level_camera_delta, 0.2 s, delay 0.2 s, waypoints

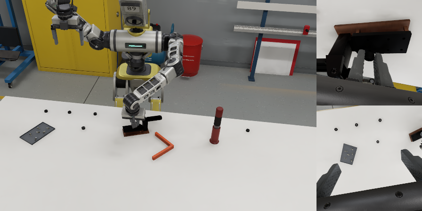R -403 608 1329, 0 100 0, 100 0 -2, 110. L -96 1000 1221, 5 92 39, -99 0 11, 18. Base. Camera 1055, 1 59 81, 100 -2 0

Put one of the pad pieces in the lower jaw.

R500500500 L501502501500500500491 B500500500
